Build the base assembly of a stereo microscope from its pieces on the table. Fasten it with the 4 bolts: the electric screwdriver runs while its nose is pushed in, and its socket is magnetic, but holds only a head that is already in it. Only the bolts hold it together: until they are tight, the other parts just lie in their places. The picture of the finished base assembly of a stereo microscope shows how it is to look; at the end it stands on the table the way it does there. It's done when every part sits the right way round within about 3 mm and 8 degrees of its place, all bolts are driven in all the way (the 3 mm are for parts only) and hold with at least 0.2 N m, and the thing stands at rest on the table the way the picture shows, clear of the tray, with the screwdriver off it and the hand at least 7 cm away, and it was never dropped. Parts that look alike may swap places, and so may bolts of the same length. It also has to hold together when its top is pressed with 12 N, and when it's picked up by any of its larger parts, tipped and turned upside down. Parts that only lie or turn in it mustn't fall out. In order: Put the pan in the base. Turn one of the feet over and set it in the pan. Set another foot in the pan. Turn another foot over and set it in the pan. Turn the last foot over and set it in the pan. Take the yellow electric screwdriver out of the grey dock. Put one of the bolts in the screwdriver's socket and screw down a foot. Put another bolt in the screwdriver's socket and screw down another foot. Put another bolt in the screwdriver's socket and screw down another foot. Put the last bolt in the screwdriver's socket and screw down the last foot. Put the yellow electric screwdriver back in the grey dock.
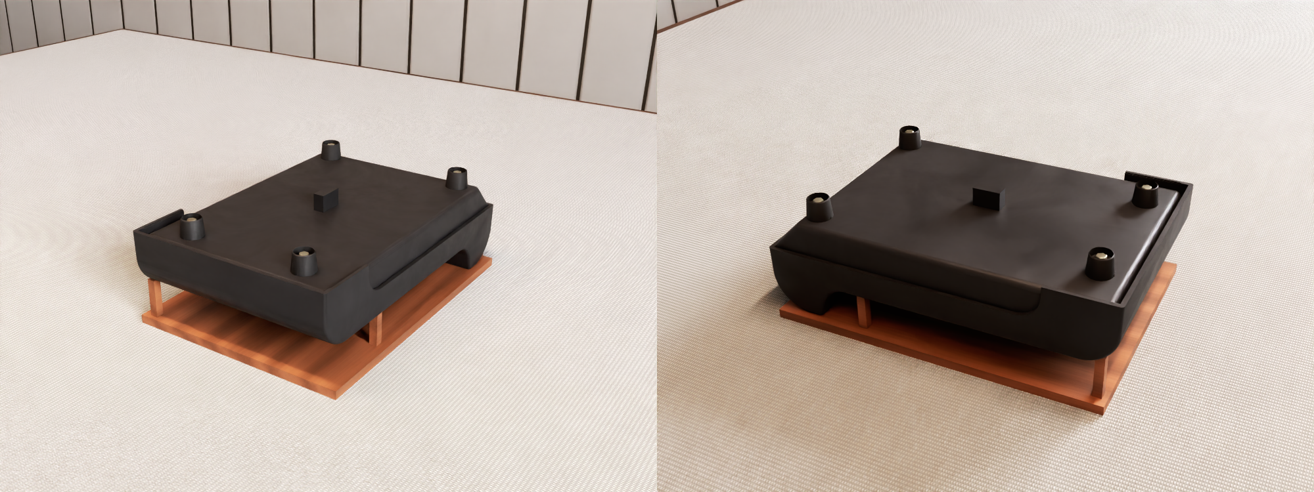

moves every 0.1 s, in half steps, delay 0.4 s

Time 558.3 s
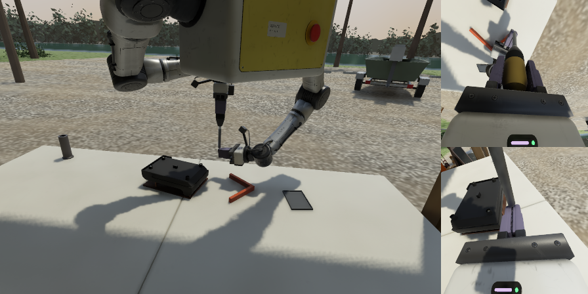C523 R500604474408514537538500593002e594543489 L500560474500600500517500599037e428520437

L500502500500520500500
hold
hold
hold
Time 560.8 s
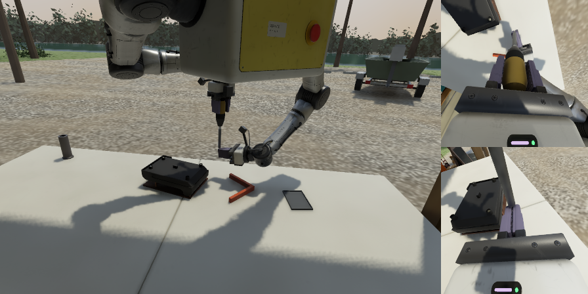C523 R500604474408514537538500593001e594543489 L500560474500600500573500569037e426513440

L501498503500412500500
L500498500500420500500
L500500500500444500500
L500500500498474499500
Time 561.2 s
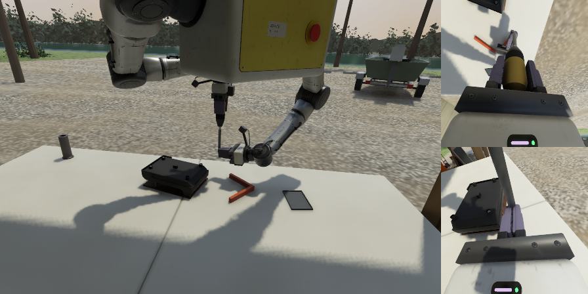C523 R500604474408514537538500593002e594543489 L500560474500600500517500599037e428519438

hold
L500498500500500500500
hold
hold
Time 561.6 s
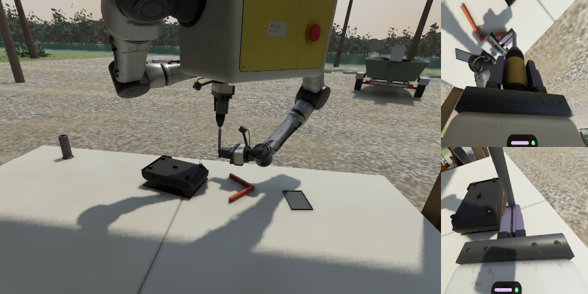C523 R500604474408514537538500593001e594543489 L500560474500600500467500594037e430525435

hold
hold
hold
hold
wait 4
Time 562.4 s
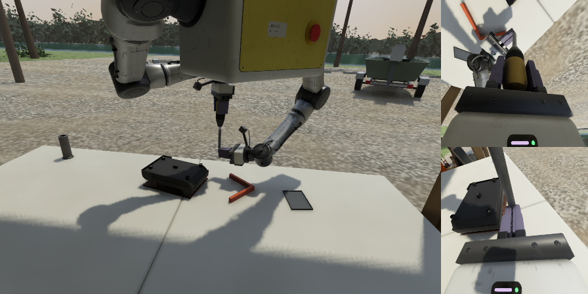C523 R500604474408514537538500593001e594543489 L500560474500600500466500594037e430526435

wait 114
R500500500500500500514
R500500500500500500511
hold
hold
hold
hold
hold
hold
R503502499
R508504498 L500496500
R512504493496500499500 L498490499e492488505
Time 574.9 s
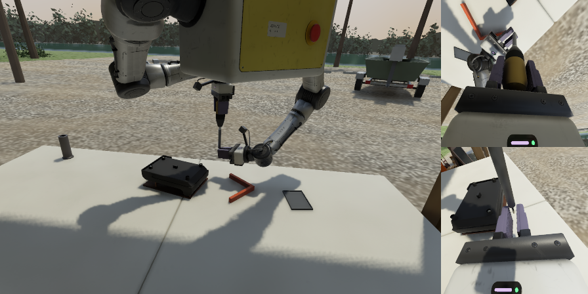C523 R500604474408514537538500593012e594543489 L500560474500600500466500594037e430526435

R513506487488500500500 L494484494e484480506
R504506483476500501500 L484482480e470472502
R489506481460500503500 L470482461
R471502479448502502500e486500510 L457484446e441474481
R458500480441504499500 L447490432e427468474
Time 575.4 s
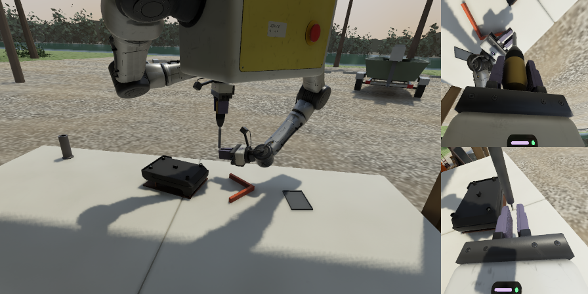C523 R502604473408515537538501593012e595543489 L500560474500600500466500594037e430525435

R453498484436504499503 L439498425
R453498484435506498500 L440504420
R454500482435510493500 L443510420
R453498484436512492500 L442516424
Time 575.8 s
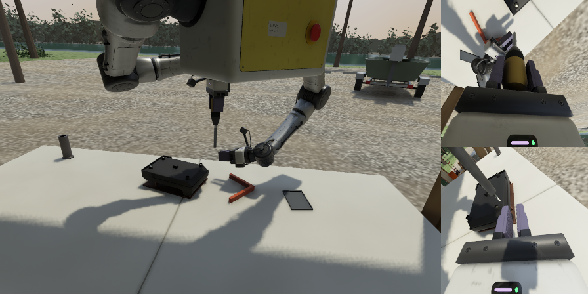C523 R500606469408523533538527588012e594543490 L494556466500600500466500594037e420519433

R455498485438514493500e466504511 L448524433
R456498483439516491500 L458530447
R456498483438520488494 L474532464
R455498485439522487500 L486530481
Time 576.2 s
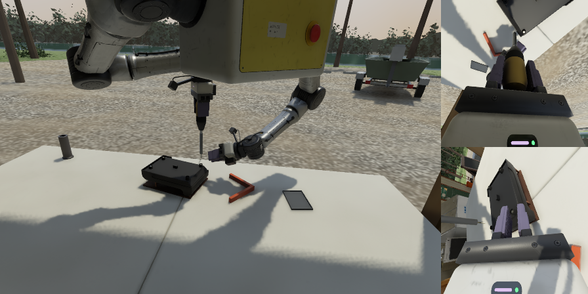C523 R490605465411539522544564562015e590544492 L482557449500600500466500594037e405518421

R455498485440522485500 L494524494
R457498486442524483500 L500514500
R457498486445526481500 L500506500
R455498485447528479500
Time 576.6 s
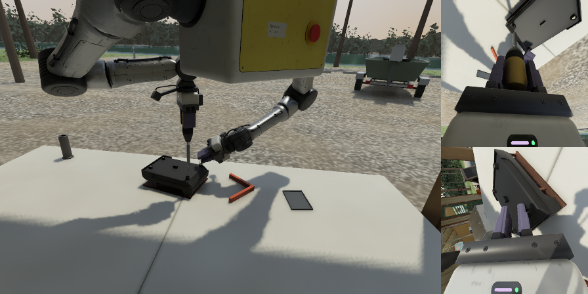C523 R480605461416553511555581520015e582545494 L472564437500600500466500594037e396521408

R455498485446530477500e440498511
R457498486447532475500
R457498486450534474500
R457500486453536474500
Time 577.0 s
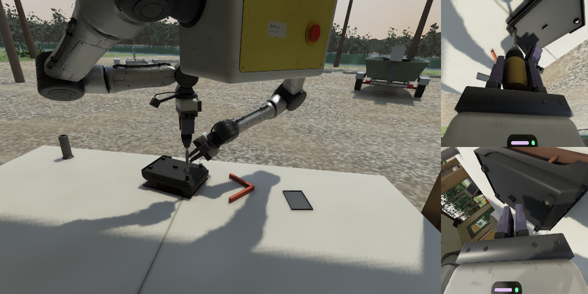C523 R470604458425566500564573474008e571546496 L472568436500600500466500594037e396522406

R455498485454536472500
R457496486456536469500
R457496486459538468500e441502488
R457498486461540468500
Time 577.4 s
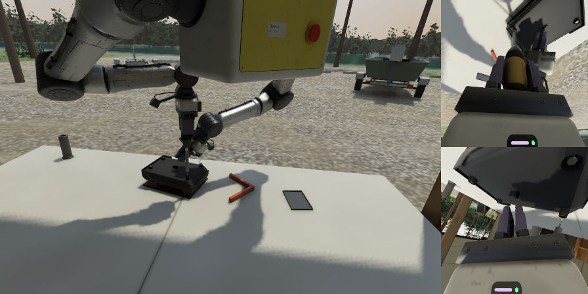C523 R460604455436576488562542434008e559546497 L472568436500600500466500594037e396522406

R457500486463540466500
R457498486465540463500
R457498486467540462500
R457498486470542461500
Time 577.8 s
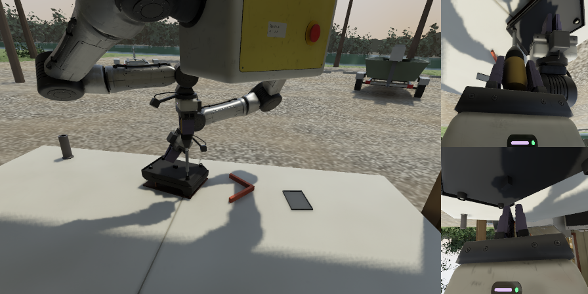C523 R450603452450584477545502411008e546548494 L472568436500600500466500594037e396522406

R458504487473542461500
R460510488477538461500
R469518489483532467500
R478526493488522478500
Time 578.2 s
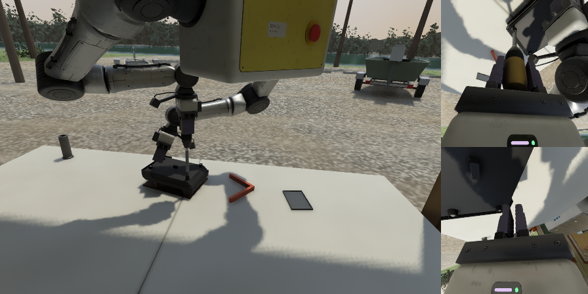C523 R440603449466588467511469406008e533549488 L472568436500600500466500594037e396522406

R491530496493512488500
R498530499498506496500
R502528501
R502520501
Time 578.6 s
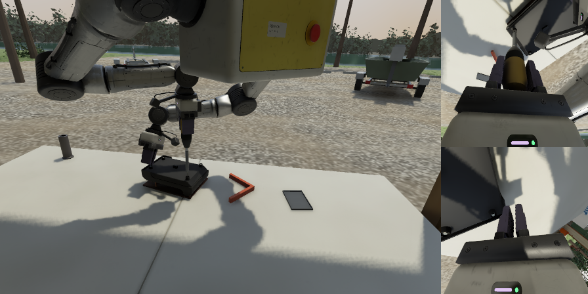C523 R432605446480589459474455415008e520549480 L472568436500600500466500594037e396522406

R502514501
R502510501
R502510501
hold
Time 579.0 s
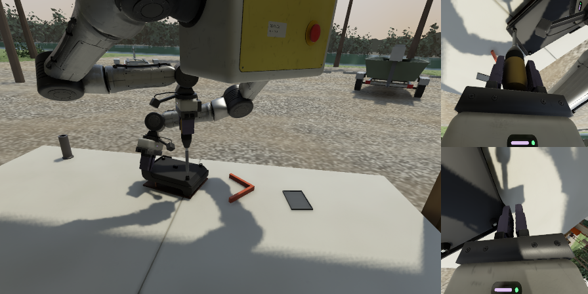C523 R431612445483589457466454418008e517550475 L472568436500600500466500594037e396522406

hold
hold
hold
hold
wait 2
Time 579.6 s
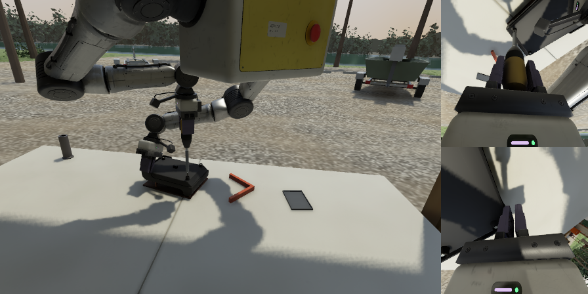C523 R431613445482588457466453418007e517550475 L472568436500600500466500594037e396522406

hold
hold
hold
hold
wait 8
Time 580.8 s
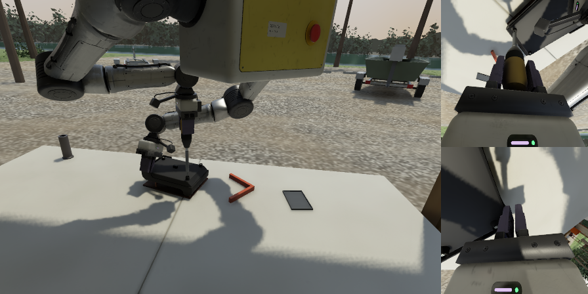C523 R431613445482589457466453418007e517550475 L472568436500600500466500594037e396522406

hold
hold
hold
hold
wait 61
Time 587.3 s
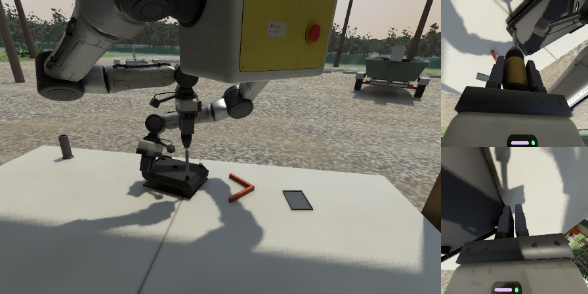C523 R431613445482589457466454418007e517550475 L472568436500600500466500594037e396522406

hold
hold
hold
hold
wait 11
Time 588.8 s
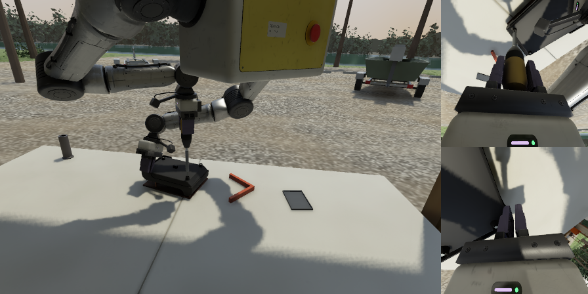C523 R431613445482589457466454418007e517550475 L472568436500600500466500594037e396522406

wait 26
L500500500
L500502500
L500506500
L500508500
L500508500
L500506500
L499504502
hold
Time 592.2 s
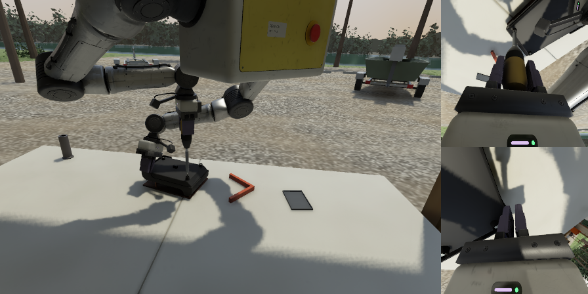C523 R431613445482589457466454418007e517550475 L472568436500600500466500594037e396523406

L500500500
hold
hold
hold
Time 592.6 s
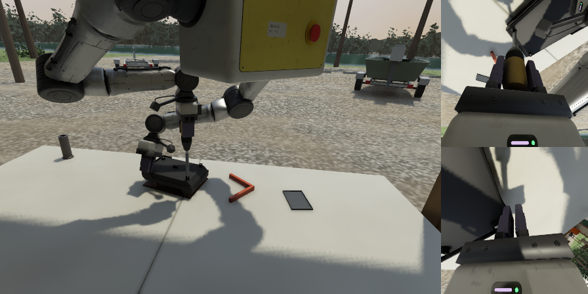C523 R431613445482589457466454418007e517550475 L472570436500600500466500594037e396523405

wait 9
L498500499
L498502499
L500504500
L502506501
L501506498
L501502498
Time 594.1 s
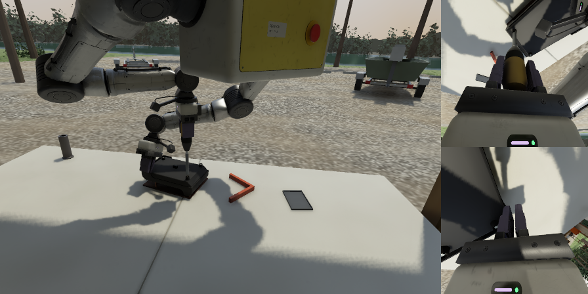C523 R431613445482589457466454418007e517550475 L472571436500600500466500594037e396523405

hold
hold
hold
hold
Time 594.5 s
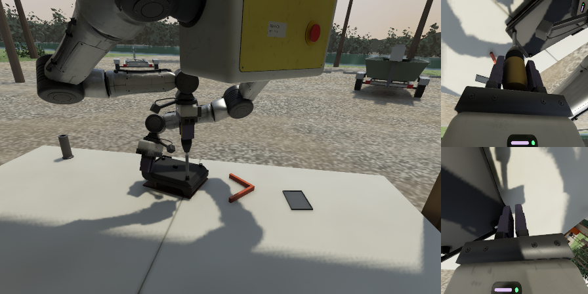C523 R431613445482589457466454418007e517550475 L472572436500600500466500594037e397524405

hold
hold
hold
hold
hold
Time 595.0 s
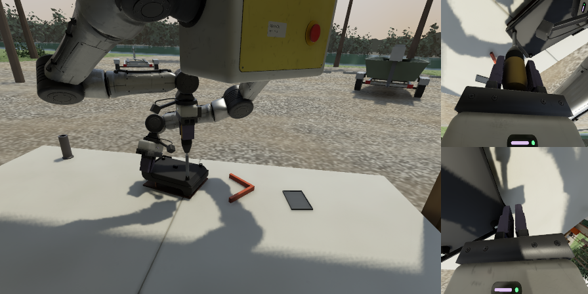C523 R431613445482589457466454418007e517550475 L472572436500600500466500594037e397524405

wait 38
L500500500
L500506500
L501510498
L498512499
L496512499
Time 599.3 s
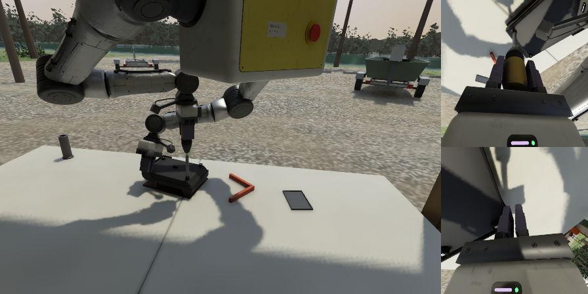C523 R431613446482589457466454418007e517550475 L472572436500600500466500594037e397524405

L497510498
L499506494
hold
L502508494
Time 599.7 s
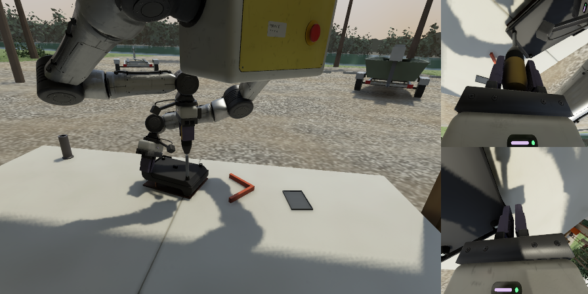C523 R431613446482589457466454418007e517550475 L472573436500600500466500594037e397525404

L505508496
L506508499
hold
L502508501
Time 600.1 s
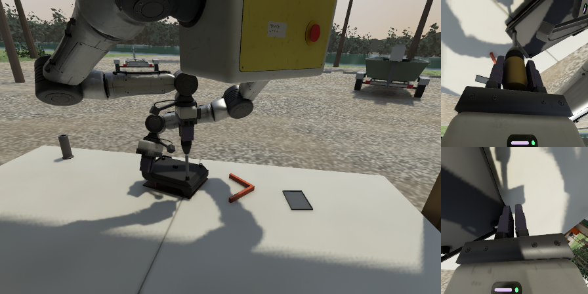C523 R431613446482589457466454418007e517550475 L471573436501600501466500594037e396525404

L499508502
L498508503
L498508499
hold
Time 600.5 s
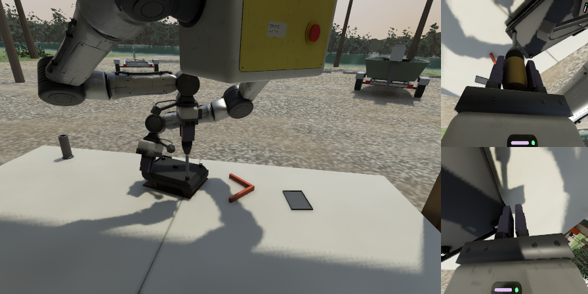C523 R431613446482589457466454418008e517550475 L472574436499600500466499594037e397525405

L501506496
hold
hold
hold
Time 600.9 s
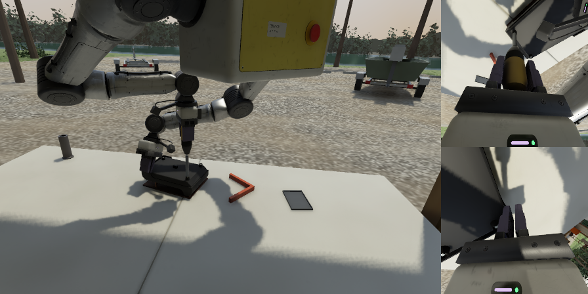C523 R431613446482589457466454418007e517550475 L472574436500600500466500594037e397525405

Le508526481
hold
hold
hold
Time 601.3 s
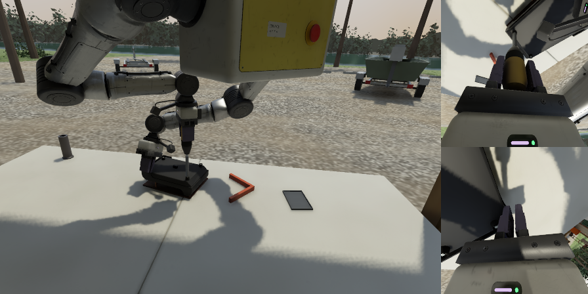C523 R431613446482589457466454418007e517550475 L472574436500600500466500594037e397525404

L500508500
L499510497
L499512497
hold
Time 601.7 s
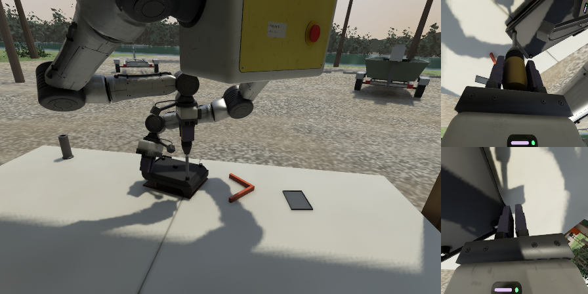C523 R431613446482589457466454418007e517550475 L472574436500600500466500594037e398528402

L501512498
hold
L499514497
hold
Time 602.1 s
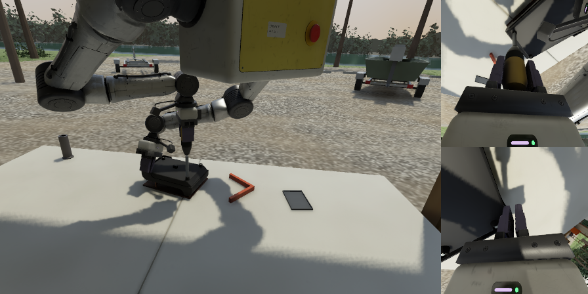C523 R431613446482589457466454418007e517550475 L472574436500600500466500594037e398528402

hold
hold
hold
hold
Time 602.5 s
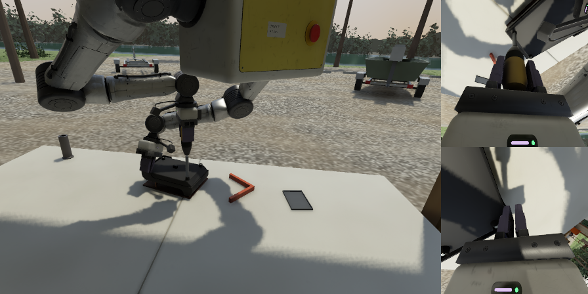C523 R431613446482589457466454418007e517550475 L472574436500600500466500594037e398528402

hold
L501514498
hold
hold
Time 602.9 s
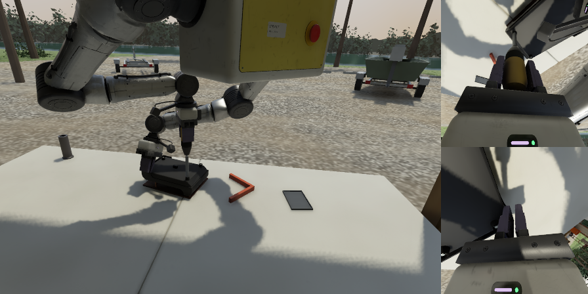C523 R431613446482589457466454418007e517550475 L472574436500600500466500594037e398528402

hold
hold
hold
hold
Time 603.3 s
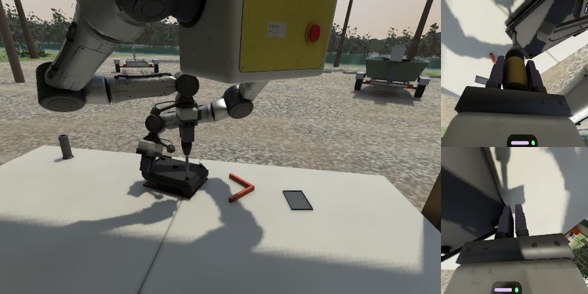C523 R431613446482589457466454418007e517550475 L472574436500600500466500594037e398528402

L499514497
hold
hold
hold
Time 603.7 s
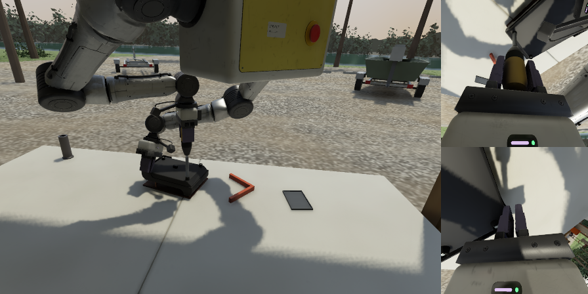C523 R431613446482589457466454418007e517550475 L472575436500600500466500594037e398528402

hold
L499514497
hold
hold
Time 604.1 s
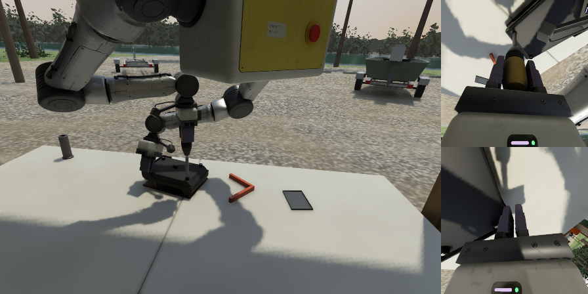C523 R431613446482589457466454418007e517550475 L472575436500600500466500594037e398528402

L501514498
hold
L499514497
hold
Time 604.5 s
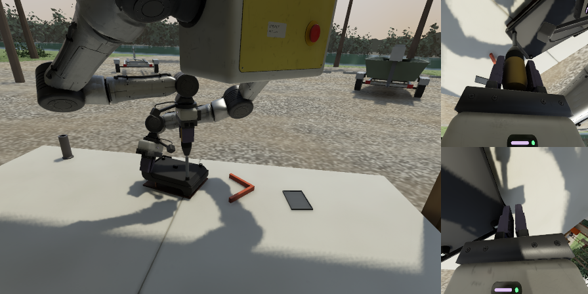C523 R431613446482589457466454418007e517550475 L472575436500600500466500594037e398528402

hold
L501514498
hold
hold
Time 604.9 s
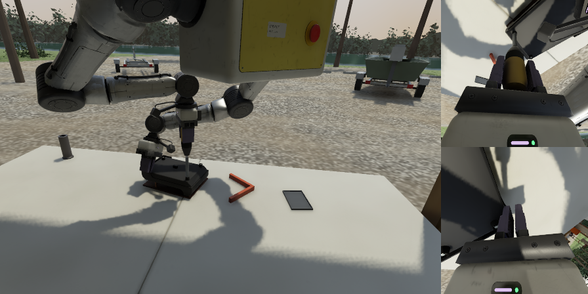C523 R431613446482589457466454418007e517550475 L472575436500600500466500594037e398528402

L499514497
hold
hold
hold
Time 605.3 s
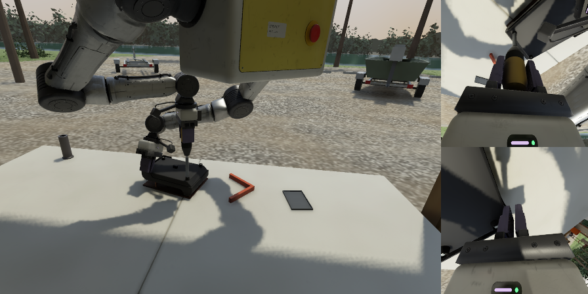C523 R431613446482589457466454418007e517550475 L472575436500600500466500594037e398528402

L499516497
hold
L499514497
hold
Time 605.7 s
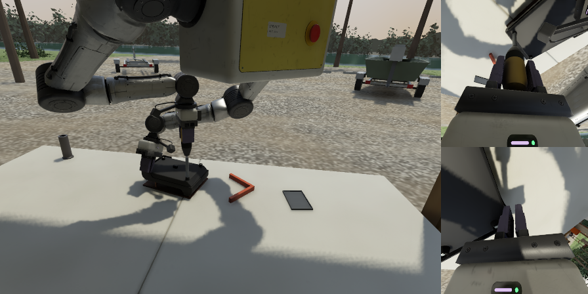C523 R431613446482589457466454418007e517550475 L472575436500600500465500594037e398529401

hold
hold
hold
L499516497
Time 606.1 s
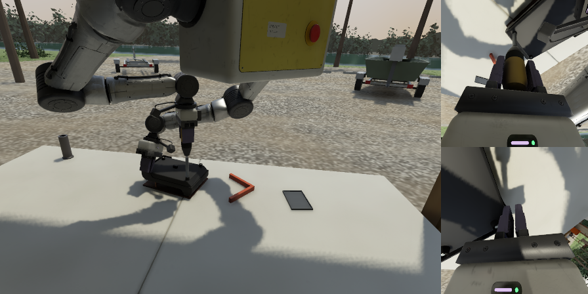C523 R430613446482589457466454418007e517550475 L472575436500600500466500594037e398528402

hold
hold
hold
hold
L499514497
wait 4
Le529568448
hold
R506512499 L501512496
R506514499 L500508500
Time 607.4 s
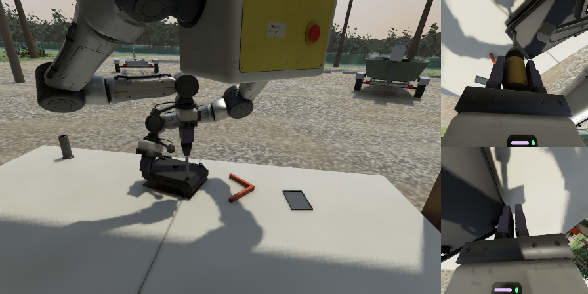C523 R430613446482589457466454418008e517550475 L472575436500600500466500594037e398528401

R507516500 L500502500
R507518500 L500496500
L500490500
L501488498
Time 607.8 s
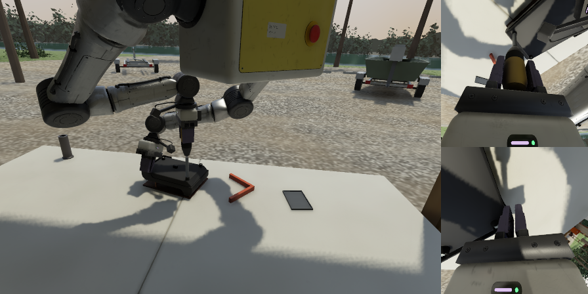C523 R430613446482588457466453418007e517550475 L472575436500600500466500594037e401537396

L502484501
L502486501
R507516500501500496500
R507518500
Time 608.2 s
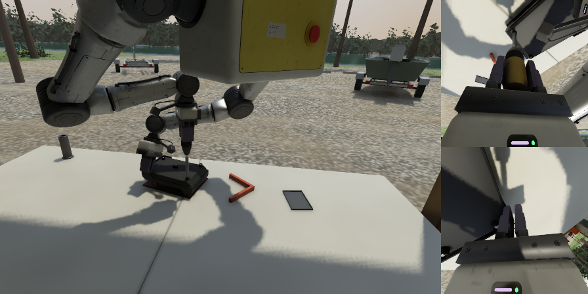C523 R431613446481588457467453418007e518551475 L471574436500600500466500594037e401536396

hold
hold
hold
hold
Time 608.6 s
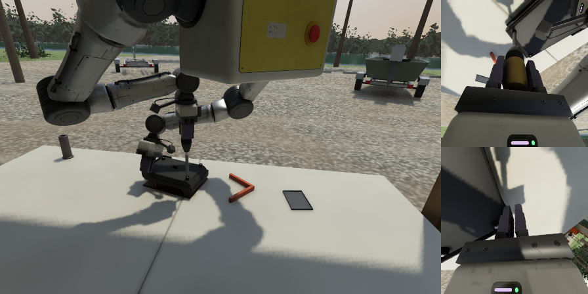C523 R430613446482588457467453418007e517551475 L471572436500600500466500594037e401536397

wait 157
R507514500 L501494498
R507508500 L501488498
R506500499 L502478501e495486511
R503484499 L502466501e488470526
R503470499 L502460501e485460531
